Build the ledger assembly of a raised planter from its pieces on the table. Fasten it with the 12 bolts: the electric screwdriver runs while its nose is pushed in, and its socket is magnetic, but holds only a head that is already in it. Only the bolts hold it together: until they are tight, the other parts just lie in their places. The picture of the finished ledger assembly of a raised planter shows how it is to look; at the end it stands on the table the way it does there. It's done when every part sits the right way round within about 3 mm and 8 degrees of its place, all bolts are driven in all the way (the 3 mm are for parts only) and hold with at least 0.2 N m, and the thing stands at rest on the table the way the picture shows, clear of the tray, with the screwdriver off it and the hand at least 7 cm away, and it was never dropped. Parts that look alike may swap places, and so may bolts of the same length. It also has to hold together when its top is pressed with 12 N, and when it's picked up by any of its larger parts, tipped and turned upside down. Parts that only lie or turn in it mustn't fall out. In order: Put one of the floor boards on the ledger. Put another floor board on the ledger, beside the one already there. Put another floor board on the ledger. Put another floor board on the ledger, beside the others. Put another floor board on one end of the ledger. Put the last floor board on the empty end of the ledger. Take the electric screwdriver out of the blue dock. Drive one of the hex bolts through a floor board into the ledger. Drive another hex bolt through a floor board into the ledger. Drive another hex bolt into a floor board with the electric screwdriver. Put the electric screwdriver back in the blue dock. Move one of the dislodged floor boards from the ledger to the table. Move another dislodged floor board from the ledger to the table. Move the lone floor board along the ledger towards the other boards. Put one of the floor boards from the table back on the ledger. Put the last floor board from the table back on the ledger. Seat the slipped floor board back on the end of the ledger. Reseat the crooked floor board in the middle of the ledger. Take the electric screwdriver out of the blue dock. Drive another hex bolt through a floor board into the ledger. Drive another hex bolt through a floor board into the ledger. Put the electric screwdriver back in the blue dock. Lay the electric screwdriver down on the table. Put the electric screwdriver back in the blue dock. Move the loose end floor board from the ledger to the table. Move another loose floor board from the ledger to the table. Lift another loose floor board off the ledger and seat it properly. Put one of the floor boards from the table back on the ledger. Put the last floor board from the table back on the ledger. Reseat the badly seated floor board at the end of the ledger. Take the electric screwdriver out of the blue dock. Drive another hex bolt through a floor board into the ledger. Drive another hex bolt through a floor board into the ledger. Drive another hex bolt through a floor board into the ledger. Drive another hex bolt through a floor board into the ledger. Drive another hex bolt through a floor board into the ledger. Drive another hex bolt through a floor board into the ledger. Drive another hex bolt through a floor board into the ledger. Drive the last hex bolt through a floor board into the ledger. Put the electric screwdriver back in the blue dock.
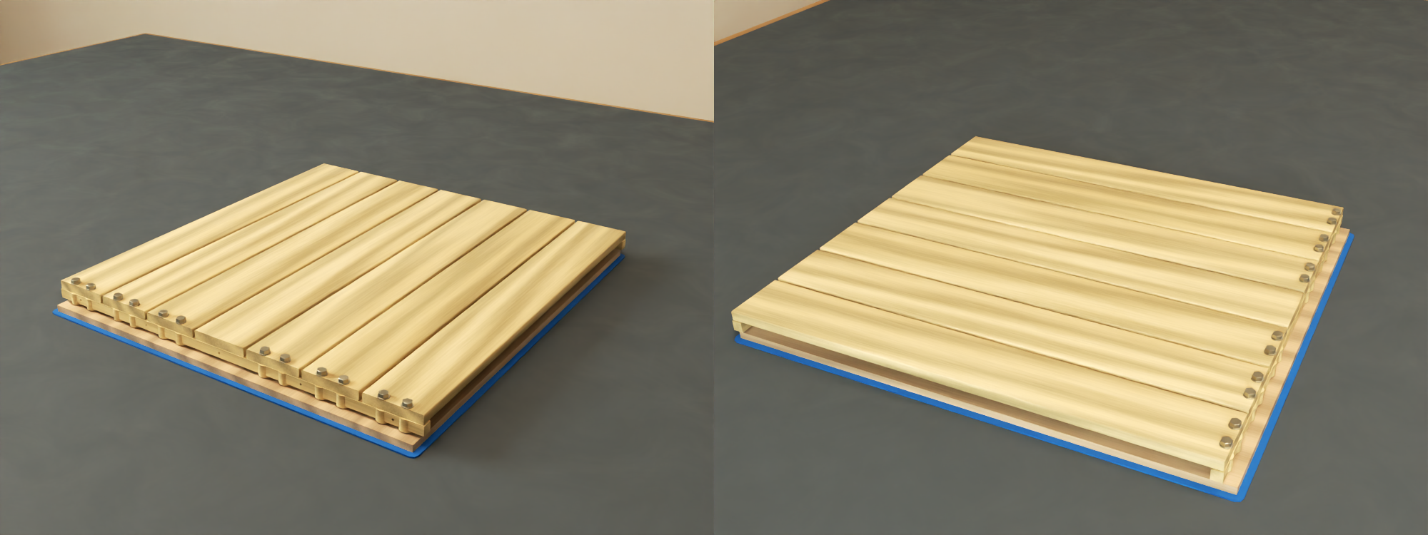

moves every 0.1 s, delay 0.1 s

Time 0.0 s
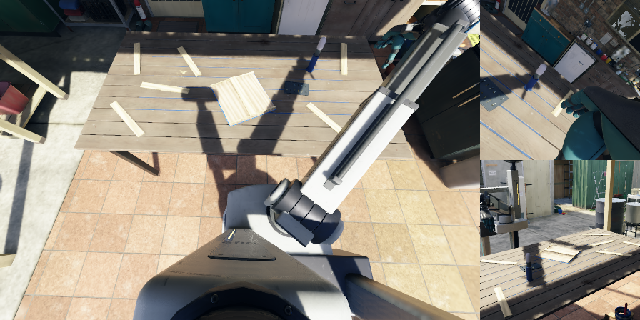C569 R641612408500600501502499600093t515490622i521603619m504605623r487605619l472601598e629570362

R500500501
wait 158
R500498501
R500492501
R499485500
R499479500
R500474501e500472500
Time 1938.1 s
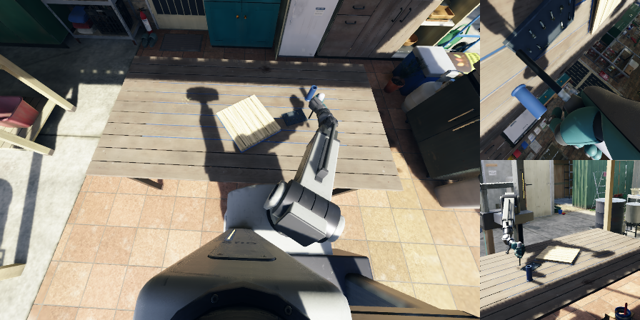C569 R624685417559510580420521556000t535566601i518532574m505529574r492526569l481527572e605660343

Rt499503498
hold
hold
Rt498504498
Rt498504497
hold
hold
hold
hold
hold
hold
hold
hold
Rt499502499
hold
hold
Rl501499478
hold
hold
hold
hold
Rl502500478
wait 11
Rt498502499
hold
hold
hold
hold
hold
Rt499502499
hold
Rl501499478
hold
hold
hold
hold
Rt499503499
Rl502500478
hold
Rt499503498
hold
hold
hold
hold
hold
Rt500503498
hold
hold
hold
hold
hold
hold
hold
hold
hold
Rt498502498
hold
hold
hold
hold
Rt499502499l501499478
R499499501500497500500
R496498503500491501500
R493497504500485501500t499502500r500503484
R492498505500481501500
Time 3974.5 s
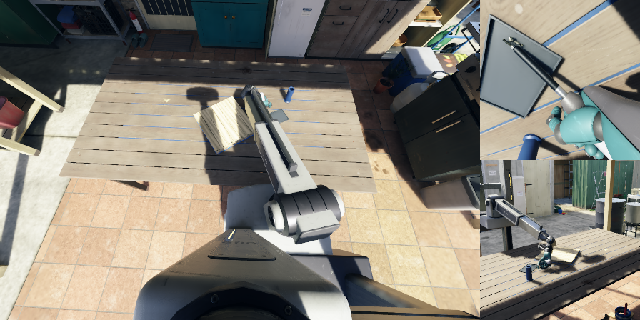C569 R553712433593516532479597513000t535565602i518532574m505529574r492526568l480528568e516668395

R502500495
R503501494
R503501494
R503500495
R502499495
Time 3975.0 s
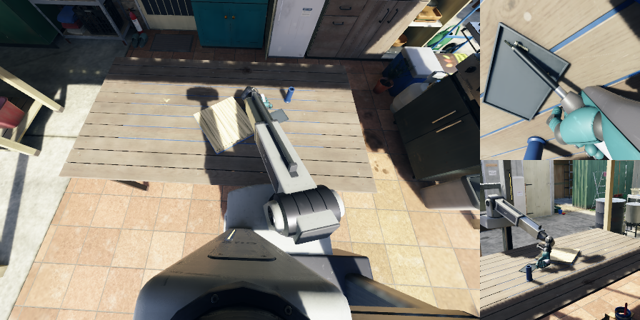C569 R554712431593516532479597513000t535565602i518532574m505529574r492526568l480528568e517668392

R502499495
hold
hold
hold
R501500500
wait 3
Rt499503499
hold
hold
Rt499503498
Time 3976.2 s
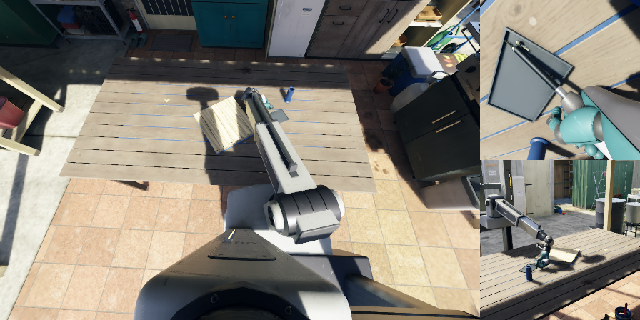C569 R554712429594516532479597514000t535565602i518532574m505529574r492526568l480528568e517667390

hold
hold
hold
Rr499501488
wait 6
Rt499502498r500502488
hold
hold
hold
Rt499502499
hold
hold
hold
Rt499502500
Rr500501488
hold
hold
hold
hold
R501500501
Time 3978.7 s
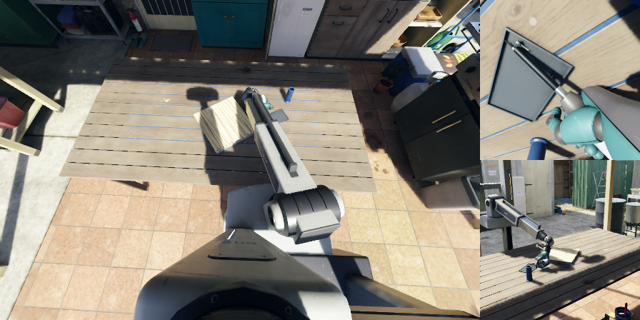C569 R554712429594516532479597514000t536565602i518532574m505529574r492526568l480528568e517667390

R501500502t498503498
R503500501501502500500
R508500499501506500500l501500480
R510500498500507500500t499503498
R506500498
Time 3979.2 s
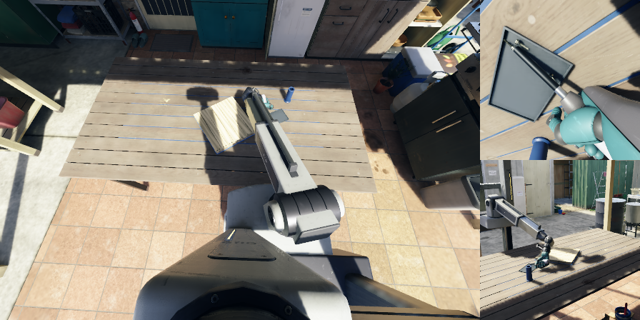C569 R557712429595515525481597515000t535565602i518532574m505529574r492526568l480527568e518668393

R502500498
Rl502501480
hold
hold
hold
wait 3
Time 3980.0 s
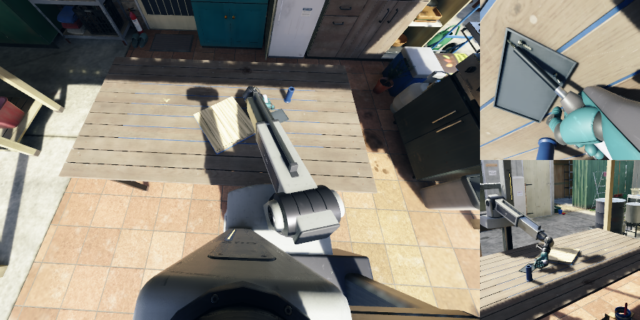C569 R557712428596515525481597515000t535565602i518532574m505529574r492526568l480527568e518668393

hold
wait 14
R503500499501503501500
R508499498501508501500t499503498
R511499498501511500500
R512499498500511500500
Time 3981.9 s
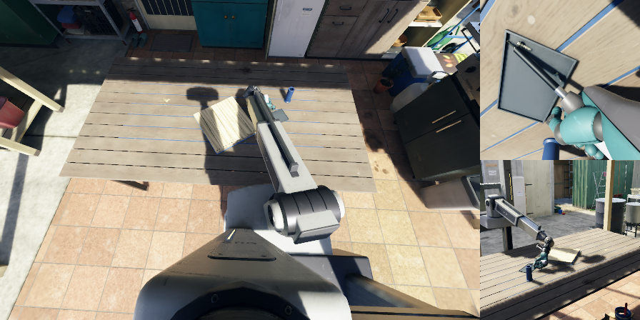C569 R560712427598515515482597517000t535565602i518532574m505529574r492526568l480527568e520668396

R508499498500509500500
R502499498
R497499498
R496499498
R497499499
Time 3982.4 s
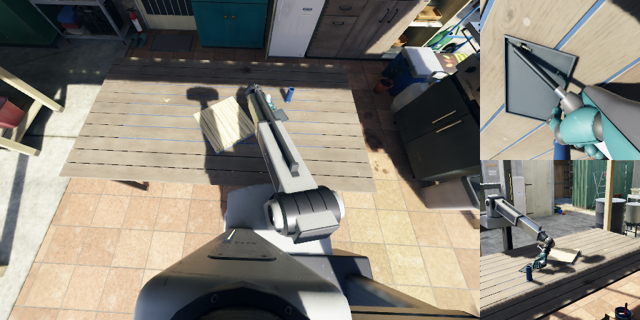C569 R561712426599515508484597518000t535565601i518532574m505529574r492526568l480527568e520668398

hold
hold
R500500500501501501500
hold
hold
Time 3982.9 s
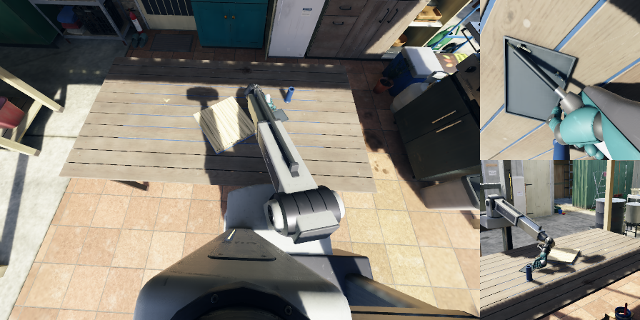C569 R560712426599515508484597519000t535565601i518532574m505529574r492526568l480527568e519668397

R499500500
hold
hold
hold
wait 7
Rr500502487
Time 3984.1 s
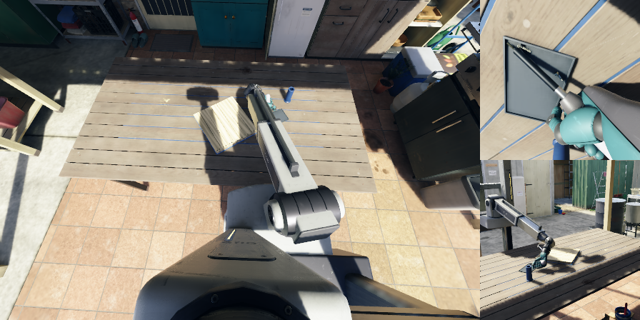C569 R560712426599515508484597518000t535565602i518532574m505529574r492526568l480527568e519668397

hold
hold
Rt498503499
hold
hold
hold
hold
Rt499504498
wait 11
R501500499500502501500
R505500498500505501500
R506500497501507500500
R502500498t499503498
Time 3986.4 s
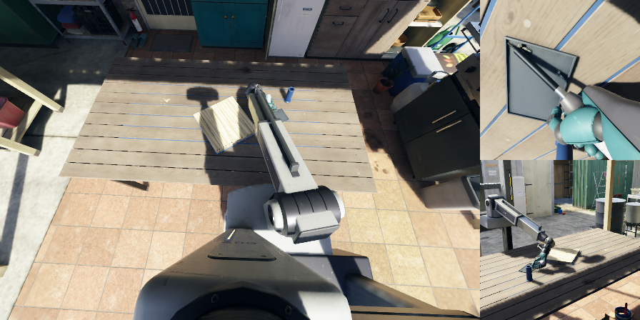C569 R562712425599515502485597519000t535566602i518532574m505529574r492526568l480527568e521668399

R499500499
hold
hold
hold
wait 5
Rt499502498
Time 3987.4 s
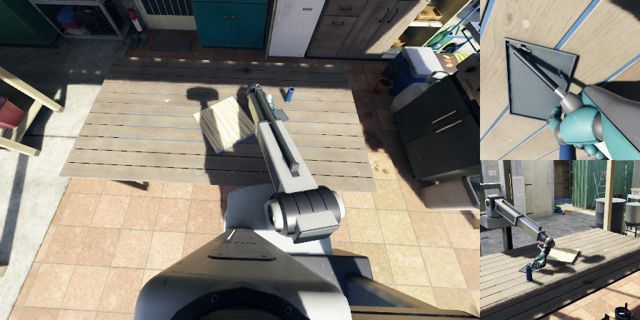C569 R562712425599515502485597519000t535565601i518532574m505529574r492526568l480527568e520668399

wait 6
Rr501502487
hold
hold
Rr500502487l503501480
hold
hold
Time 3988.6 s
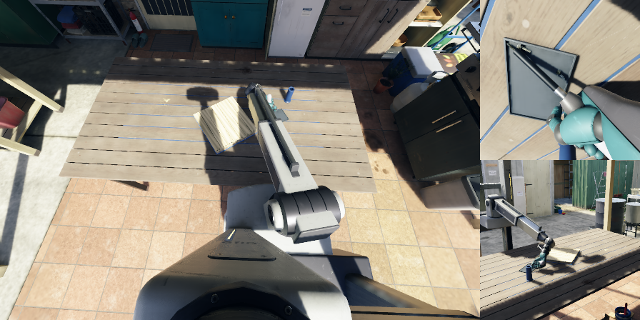C569 R562712425599515502485597519000t535565601i518532574m505529574r492526568l481528568e520668399

Rl502501480
Rt498502499
hold
hold
Rl502501481
Rt499502500
hold
hold
Rl501501481
Rt499503498
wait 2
Rt499503498r500502486l502501481
R500500499500502501500
R503499498500504501500
R505499498501505501500t499503498
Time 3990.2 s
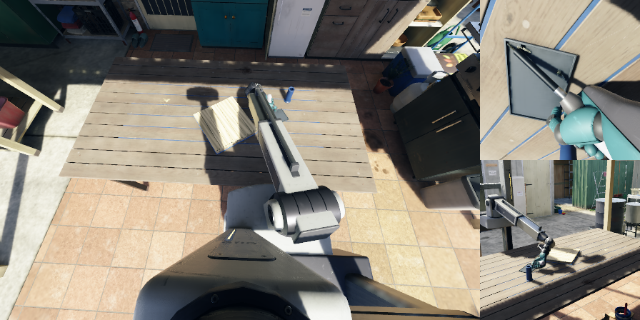C569 R563711424599515499485597519000t535565602i518532574m505529574r492526568l480527568e521667399

R501500499
R498500499
hold
hold
hold
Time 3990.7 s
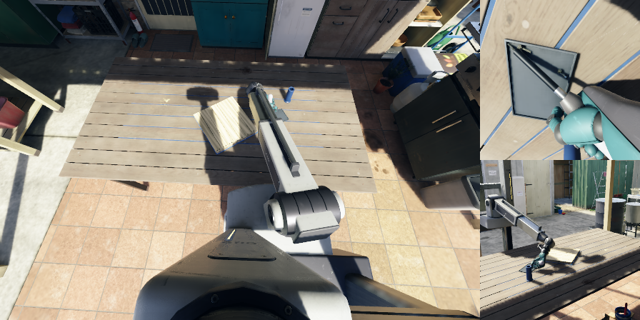C569 R563711424599515498486597520000t535565602i518532574m505529574r492526568l480527568e521667400

Rl502501480
hold
hold
hold
hold
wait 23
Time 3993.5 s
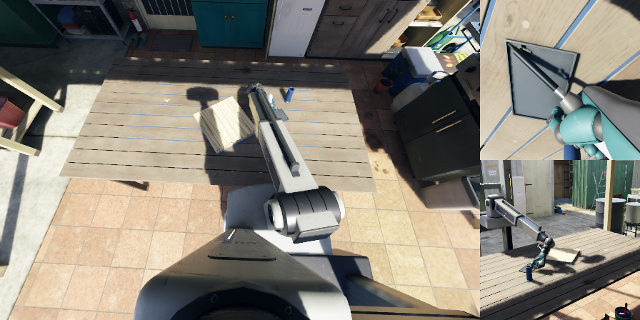C569 R563711424599515498486597520000t535565602i518532574m505529574r492526568l480527568e521667400

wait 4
R501501498500503501500
R506500495500508501500
R508499494500511499500
R505497497500509496500
hold
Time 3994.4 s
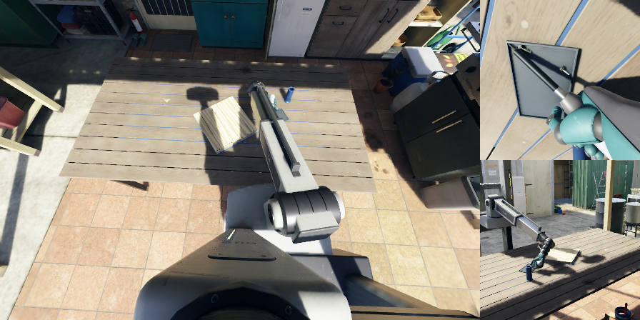C569 R566710422598512486491597521000t535565602i518532574m505529574r492526568l480527568e523668403

R499502501501499506500
R499505501502497510500
R500501500501499503500
R500498499500502497500
R499499499500502497500
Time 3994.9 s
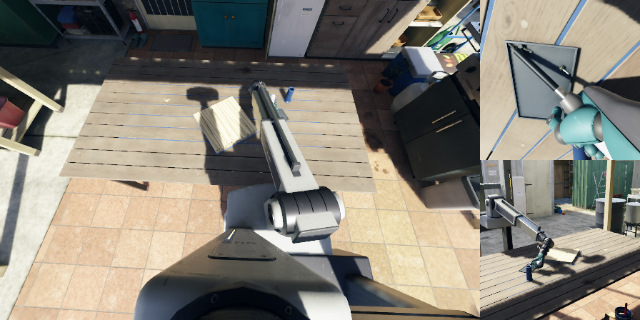C569 R566711422598516488486597521000t535565602i518532574m505529574r492526568l480527568e524667402

hold
Rr500502485l502501481
hold
hold
hold
hold
Rt498502499
hold
hold
Rt499502499
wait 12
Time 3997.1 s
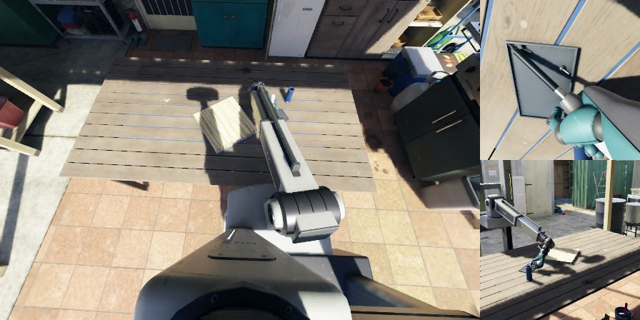C569 R566711422598515488488597521000t535565602i518532574m505529574r492526568l480527568e524667402

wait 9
Rl501501481
hold
R500500499501502500500
R504500497501506500500
R507500495500508501500l502501481
R505499497500506501500
R501498499l502501480
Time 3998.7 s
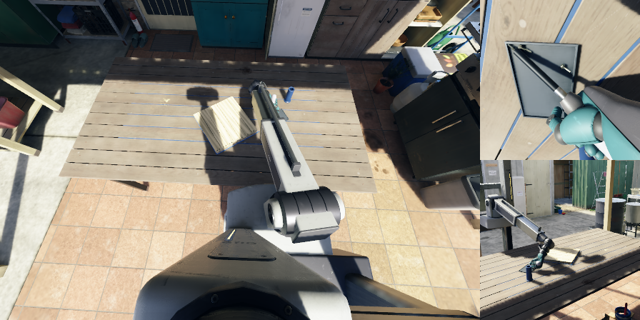C569 R568711420597515481489597522000t535565602i518532574m505529574r492526568l480527568e526667404

R499497500
R499497499
hold
R500498499
R500498499
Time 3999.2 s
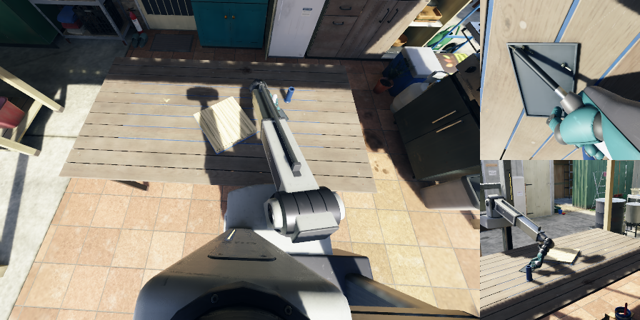C569 R567710420597515480490597523000t535565602i518532574m505529574r492526568l480527568e526666404

R500498499l502501480
hold
hold
hold
hold
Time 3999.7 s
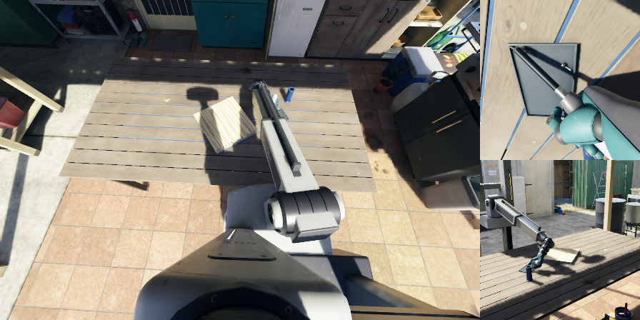C569 R567710419597515479490597523000t535566602i518532574m505529574r492526568l480528568e526666404

Rt499502499
hold
hold
hold
hold
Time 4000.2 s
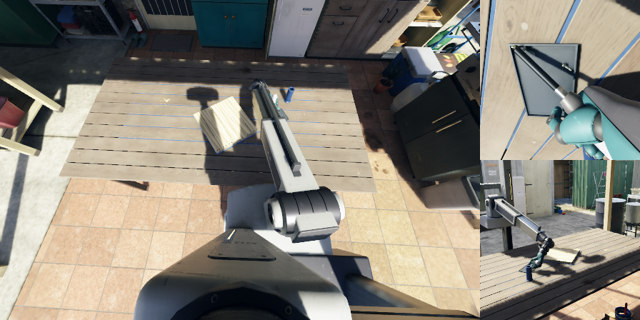C569 R567710419597515480489597522000t535566602i518532574m505529574r492526568l480528568e526666404

hold
hold
hold
hold
R501498501
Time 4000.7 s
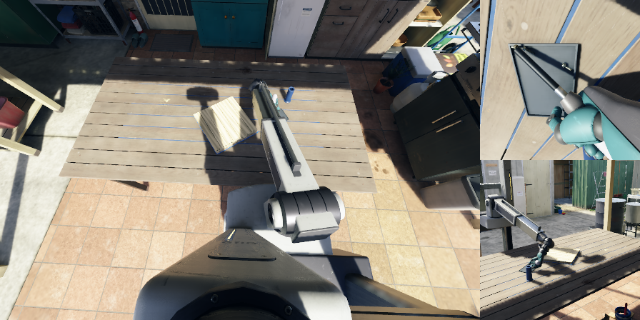C569 R567710419597515480489597522000t535566602i518532574m505529574r492526568l480528568e526666404

R502497503
R503494506
R504493509
R505495512
R505498511
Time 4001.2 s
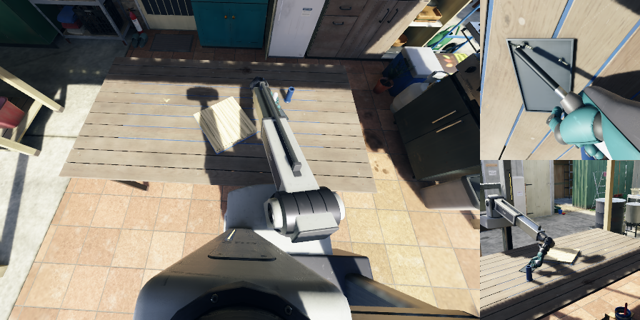C569 R569707423597515480489597522000t535566602i518532574m505529574r492526568l480528568e527664407

R504499507
R502499502
hold
hold
hold
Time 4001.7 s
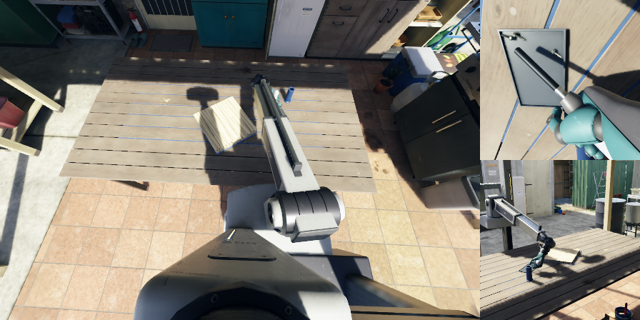C569 R569707425597515480489597522000t535565602i518532574m505529574r491526568l480527568e527664409

hold
Rt499501500
Rl502501481
hold
hold
Rt499502499
hold
hold
hold
Rl501501481
hold
hold
hold
Rr499502486
Rt499502498
hold
hold
hold
Rl502501480
hold
Rt499501500
hold
Rr500502486
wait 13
R501498500
R499496501500498501500
R495496503500491502500
R490497505500485504500
R488499504500483504500
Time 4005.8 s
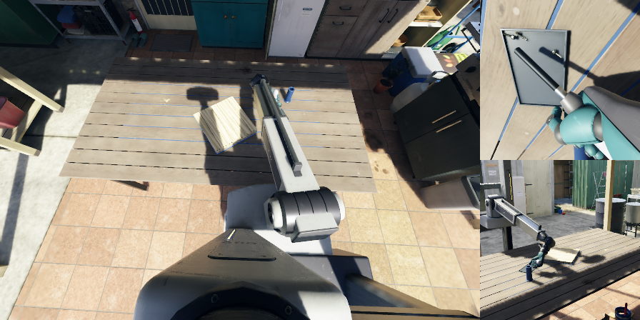C569 R568706426598517488486597521000t535565602i518532574m505529574r492526568l480528568e526662405

R487501503500482504500
R486501501499482504500
R486501500499482505500r500502486
R486502499499482505500
R486502497499482504500
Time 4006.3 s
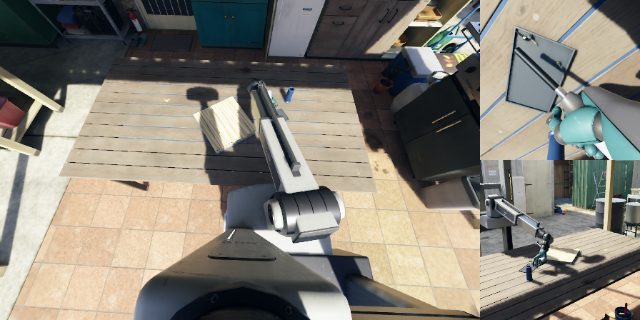C569 R560707428595524521473595513000t535565602i518532574m505529574r492526568l480528568e523660393

R486502496500482504500
R486503495500482505500
R486504495499483505500l501501481
R489503496499486504500
R495501498500492502500
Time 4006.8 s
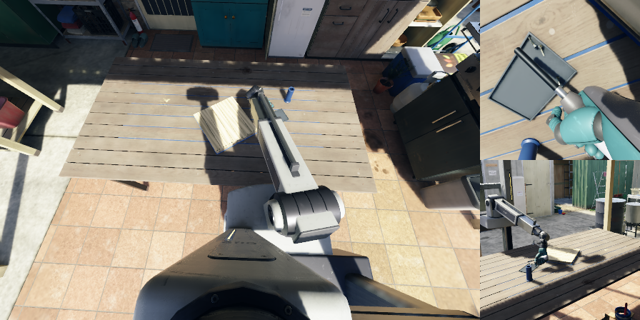C569 R551709427582530549465594502000t535565602i518532574m505529574r492526568l480527568e523659381

hold
R501500500
Rt498502500
Rl502501480
hold
hold
hold
Rt499502498
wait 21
Rr499501486
hold
hold
Rt499501500
hold
Rl502501481
Rr500502486
hold
Rt499502499
hold
Rl501501481
hold
hold
hold
hold
hold
R503497500499502502500l502501481
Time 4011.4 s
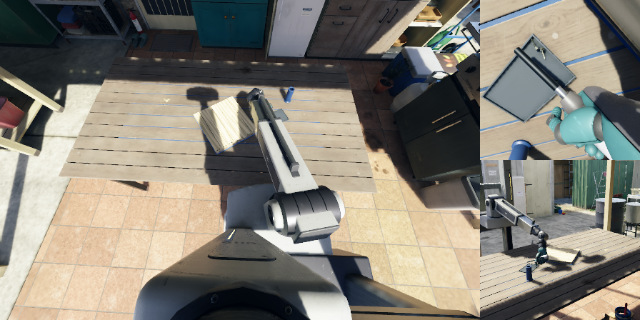C569 R550709427579530553464593501000t535565602i518532574m505529574r492526568l480527568e523659380

R508491500499506505500
R514487500500511508500
R518487500501514509500t499502498
R521490500500516510500
R522490499500516510500
